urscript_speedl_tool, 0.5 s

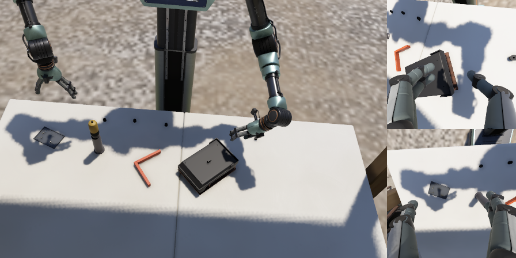R -482 1146 987, 0 100 0, 100 0 -4, 126, tips 0 -75 146, 12 74 147, -12 74 147. L 295 1267 890, -49 85 18, 85 43 30, 62, tips 0 39 145, 12 -40 147, -12 -40 147. Base. Camera 2164, 6 81 59, 100 -7 0

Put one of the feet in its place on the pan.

speedl(in_tool([0.000, 0.000, 0.000, 0.00, 0.00, 0.00]), a=5) # right
rq_move(0) # right
set_thumb([0.000, 0.000, 0.000]) # right
set_index([0.000, 0.000, 0.000]) # right
set_middle([0.000, 0.000, 0.000]) # right
speedl(in_tool([0.054, 0.110, -0.053, 0.54, 0.00, -0.99]), a=5) # left
rq_move(142) # left
set_thumb([0.000, -0.018, 0.000]) # left
set_index([0.000, 0.019, 0.000]) # left
set_middle([0.000, 0.018, 0.000]) # left
set_base([0.000, 0.000, 0.000])
